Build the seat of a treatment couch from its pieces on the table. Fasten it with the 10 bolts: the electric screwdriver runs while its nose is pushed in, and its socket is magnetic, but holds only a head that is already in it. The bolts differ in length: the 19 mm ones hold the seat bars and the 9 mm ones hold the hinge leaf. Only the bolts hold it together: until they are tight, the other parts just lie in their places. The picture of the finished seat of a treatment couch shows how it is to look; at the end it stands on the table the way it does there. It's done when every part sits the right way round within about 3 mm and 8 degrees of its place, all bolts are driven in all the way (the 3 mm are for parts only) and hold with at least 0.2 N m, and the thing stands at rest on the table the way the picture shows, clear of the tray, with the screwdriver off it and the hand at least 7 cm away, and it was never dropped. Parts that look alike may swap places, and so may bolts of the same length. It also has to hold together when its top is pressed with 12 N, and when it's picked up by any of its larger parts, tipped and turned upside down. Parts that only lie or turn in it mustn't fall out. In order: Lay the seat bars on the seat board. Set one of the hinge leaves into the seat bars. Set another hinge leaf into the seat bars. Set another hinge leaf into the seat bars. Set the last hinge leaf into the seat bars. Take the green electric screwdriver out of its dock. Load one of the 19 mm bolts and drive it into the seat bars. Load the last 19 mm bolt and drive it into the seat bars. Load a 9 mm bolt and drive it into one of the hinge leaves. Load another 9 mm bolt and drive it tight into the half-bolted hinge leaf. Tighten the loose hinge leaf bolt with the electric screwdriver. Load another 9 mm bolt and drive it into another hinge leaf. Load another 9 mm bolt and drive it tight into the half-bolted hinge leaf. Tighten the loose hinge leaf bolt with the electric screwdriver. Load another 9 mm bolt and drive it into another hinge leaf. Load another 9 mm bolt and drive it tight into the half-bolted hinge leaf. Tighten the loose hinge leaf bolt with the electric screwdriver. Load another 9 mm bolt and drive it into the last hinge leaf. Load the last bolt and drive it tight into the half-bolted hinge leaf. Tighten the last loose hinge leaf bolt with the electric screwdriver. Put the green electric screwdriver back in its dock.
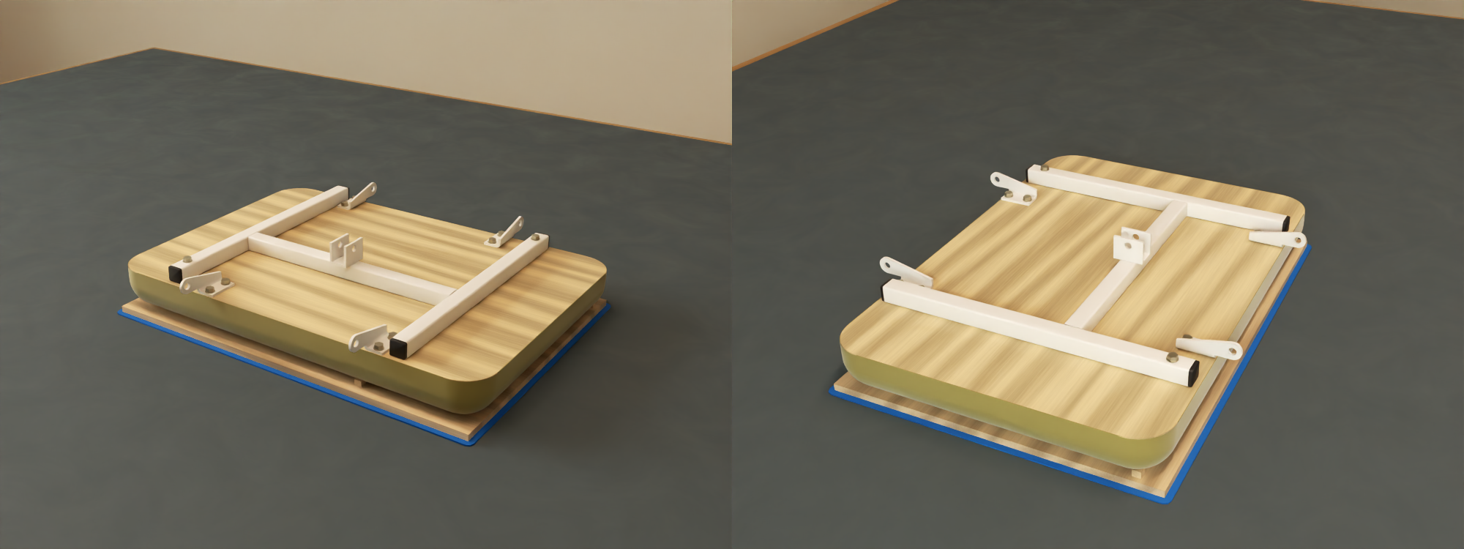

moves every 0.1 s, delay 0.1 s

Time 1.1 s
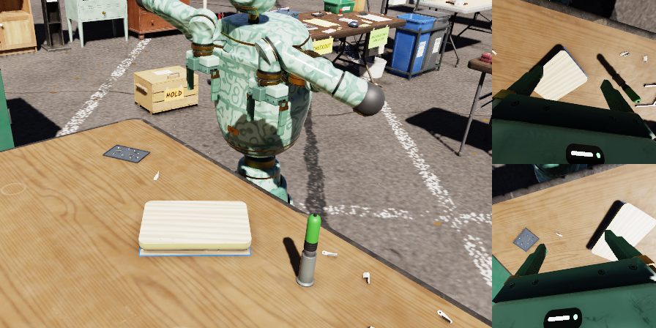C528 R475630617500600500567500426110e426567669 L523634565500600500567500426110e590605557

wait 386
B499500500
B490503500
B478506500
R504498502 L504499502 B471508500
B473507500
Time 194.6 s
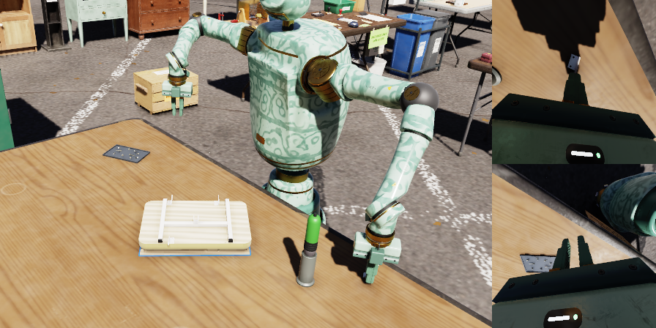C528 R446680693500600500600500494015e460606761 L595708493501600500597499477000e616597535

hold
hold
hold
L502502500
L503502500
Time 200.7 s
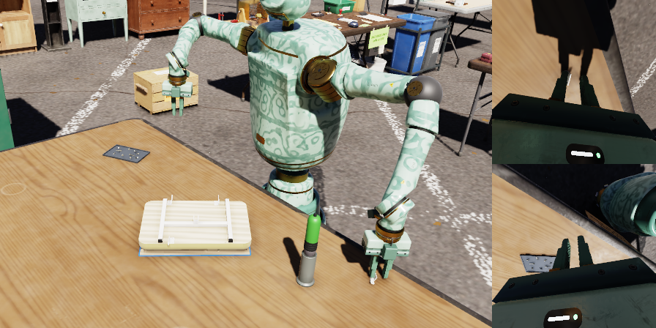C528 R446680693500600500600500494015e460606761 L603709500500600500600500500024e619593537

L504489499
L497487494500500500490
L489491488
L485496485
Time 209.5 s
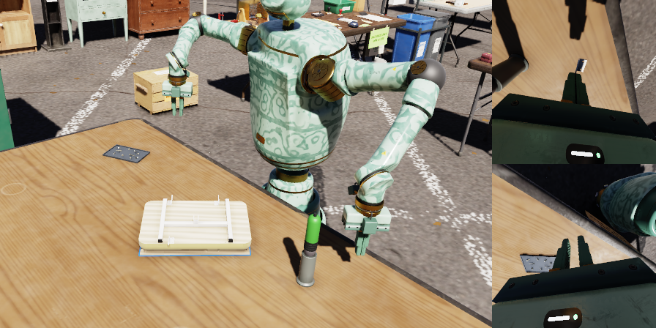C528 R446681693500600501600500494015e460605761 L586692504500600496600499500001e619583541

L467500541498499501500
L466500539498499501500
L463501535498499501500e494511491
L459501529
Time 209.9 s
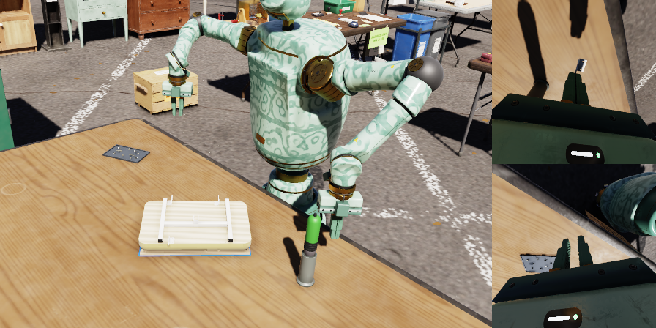C528 R446680693500600501600500494015e460606761 L571692520500600493600500501001e617582540

L455500522498499500500
L452500514498498500500
L450500505498498501500
L449500497498499501500
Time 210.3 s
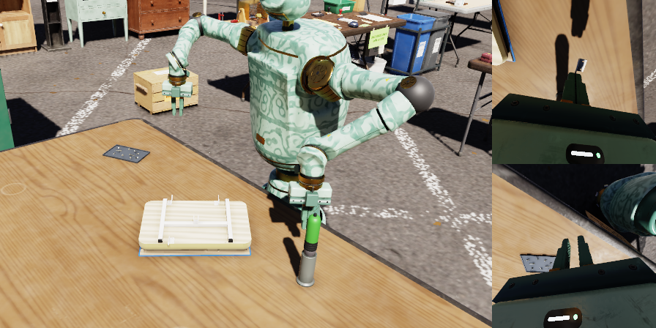C528 R446680693500600500600500494015e460606761 L552693528500599490600501503001e612592533

L449500490498499501500
L450500487498499500500
L450499485498499500500
L450499485498499501500
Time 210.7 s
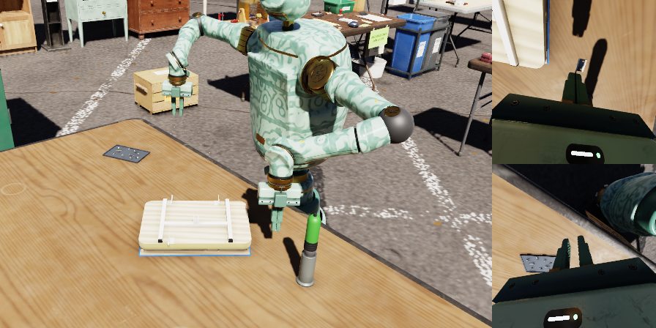C528 R446680693500600501600500494015e460606761 L531693524500599487600501504001e601610525

L450499485497499501500e461532494
L452499485
L452499484497500501500
L457502487
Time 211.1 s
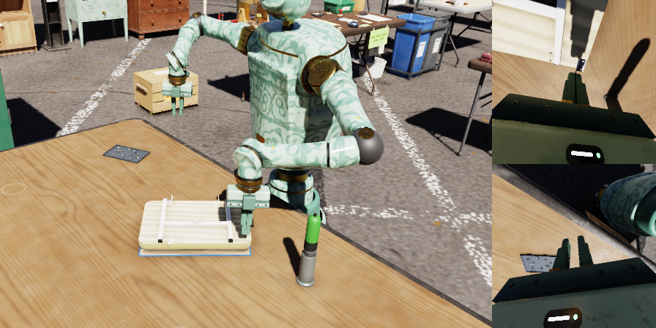C528 R446680693500600501600500494015e460606761 L510692517499599485600501505001e584625523

L463505490498500501500
L473508494498499501500
L483510498
L492509500
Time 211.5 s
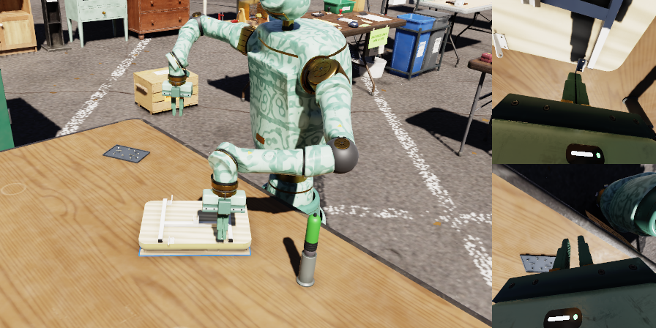C528 R446680693500600501600500494015e460606761 L496695513499598483600502506001e570632523

L497505500499500500500
L500501500
hold
hold
hold
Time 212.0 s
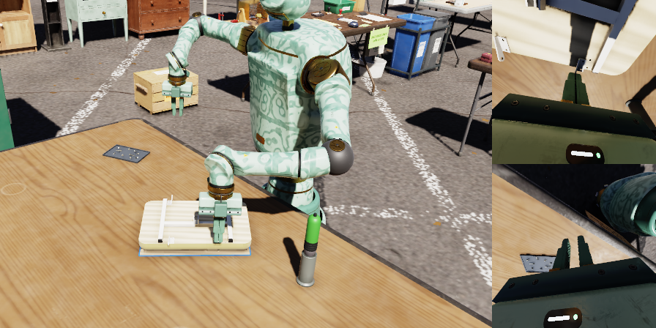C528 R446680693500600500600500494015e460606761 L495697514499598482600502506001e567634524

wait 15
L503501501
L508503501
L509504501499500501500
L506504500
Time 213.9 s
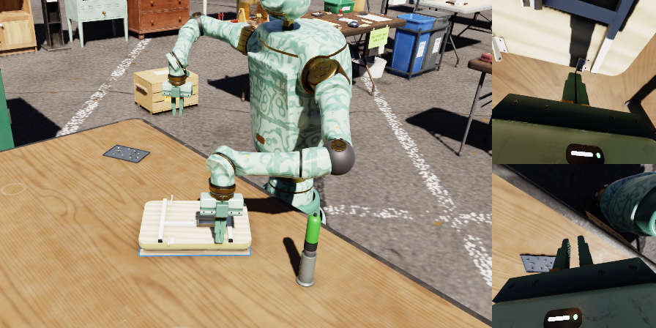C528 R446680693500600500600500494015e460606761 L496697514499598482600502506001e569634524

hold
L501502500
hold
hold
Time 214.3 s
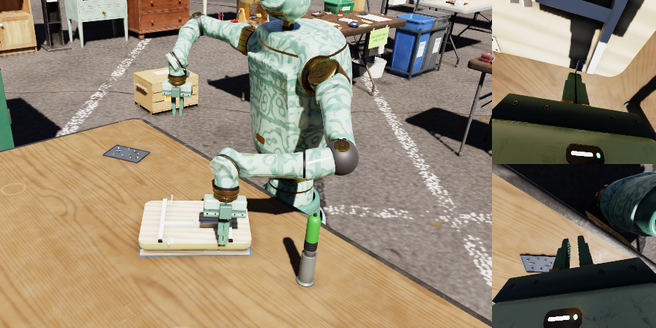C528 R446680693500600500600500494015e460606761 L497699514498598481600503506001e570634524

L500500501
hold
L500501500500500500515
hold
hold
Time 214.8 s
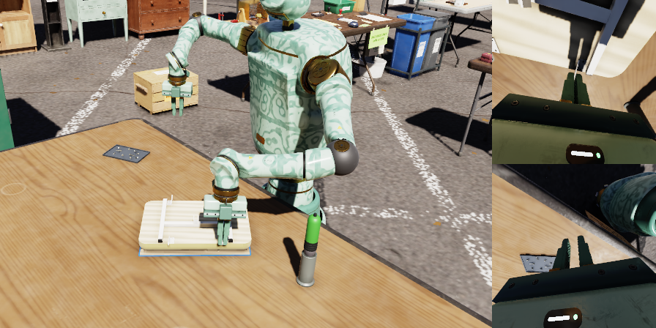C528 R446680693500600500600500494015e460606761 L497699514498598481600503506016e570634524

hold
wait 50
L501496500
L500489500
L502482500500501500500
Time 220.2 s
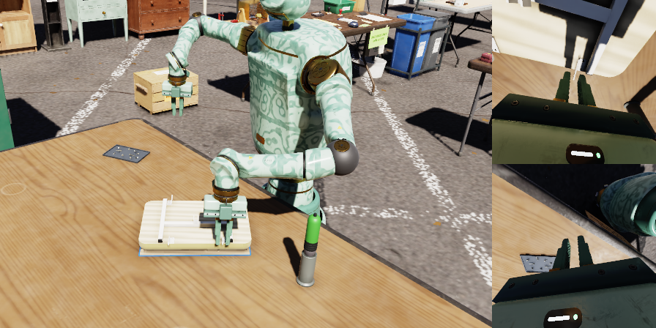C528 R446680693500600500600500494015e460606761 L498698514498598481600503506016e571634524

L506477499501503499500
L512473496502505499500
L519467493502508498500
L523461491503510497500
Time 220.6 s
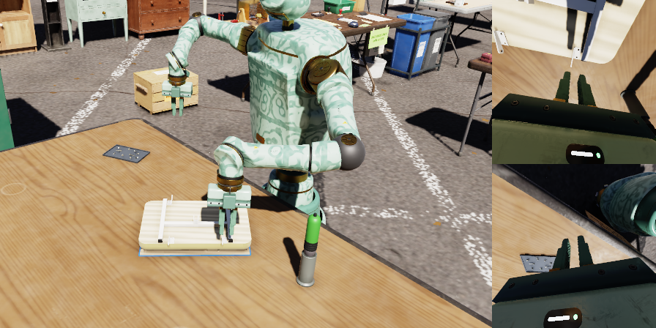C528 R446680693500600500600500494015e460606761 L501688513498598483600502501016e573629523

L525457491503512497500
L526457491504512498500
L527457491504512498500
L527458490504512498500
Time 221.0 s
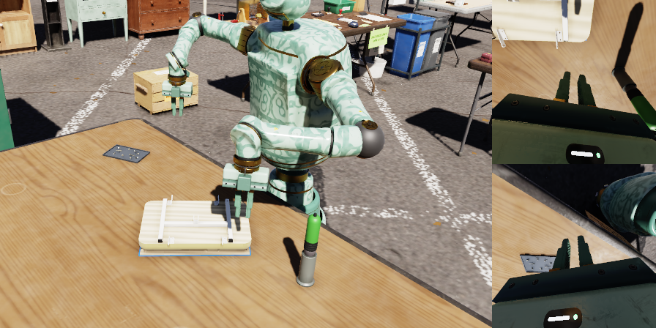C528 R446680693500600500600500494015e460606761 L511671509498599487599500484016e583619521

L530461489503512497500
L534467487504513497540
L539474485504514498540
L543483484504513498532
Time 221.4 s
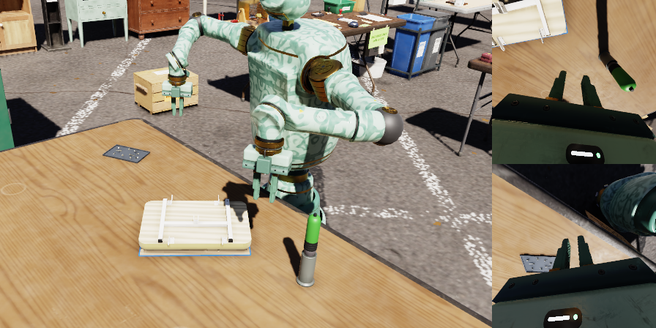C528 R446680693500600500600500494015e460606761 L524656504499600492594498466045e594610523

L546491483504512499500
L545497483504512499500
L542499484503511499500
L535501487502509499500
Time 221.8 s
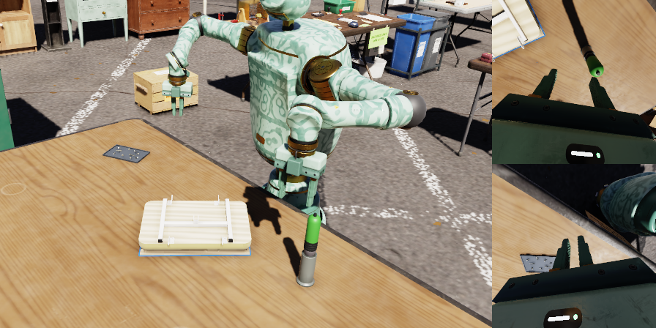C528 R446680693500600500600500494015e460606761 L543652497500600498586499450062e607601529

L527501490501506499500
L518500494501504499500
L509500497
hold
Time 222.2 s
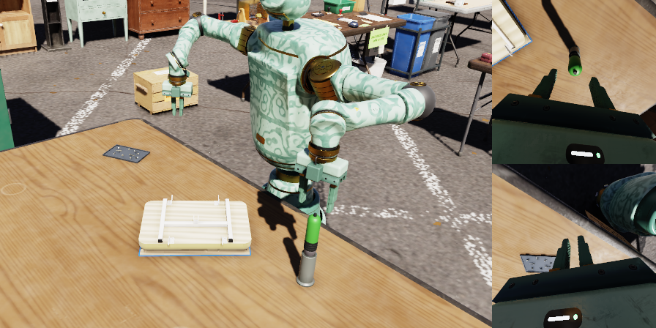C528 R446680693500600500600500494015e460606761 L553653494500600500582499442062e614597533

L500500500500500500500
hold
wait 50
L500505500
L500514500
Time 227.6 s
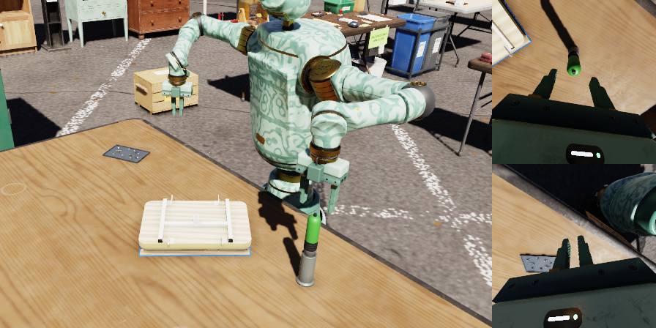C528 R446680693500600500600500494015e460606761 L553653494500600500582500442062e614597533

L500524500
L500530500
L500532500
L500532500e498508497
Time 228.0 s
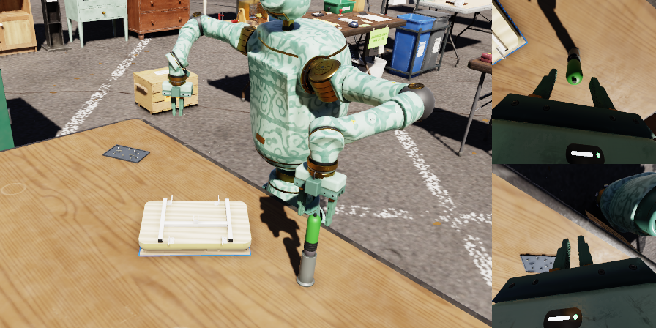C528 R446680693500600500600500494015e460606761 L553664494501600500582499442062e613597532

Re500500500 L500529500
L500525500
L501521501
L500513500
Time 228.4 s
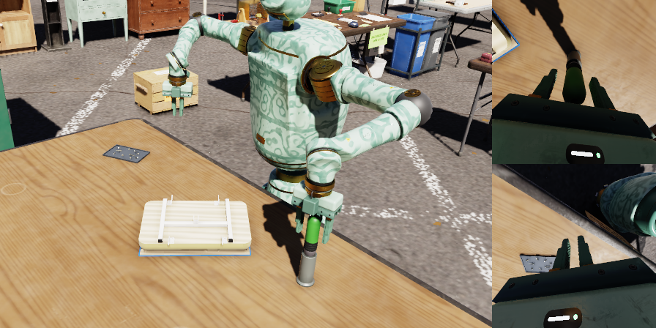C528 R446680693500600501600500494015e460606761 L553676494501600500582499442062e612601531

L500507500
hold
hold
L501499501500500500460
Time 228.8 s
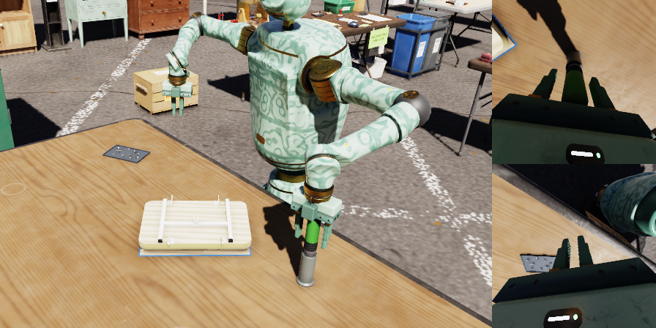C528 R446680693500600500600500494015e460606761 L553678493501600500582500442062e611602531

L501499501500500500460
L500500500500500500460
L500500500500500500490
L500500500500500500490
L500500500500500500490
hold
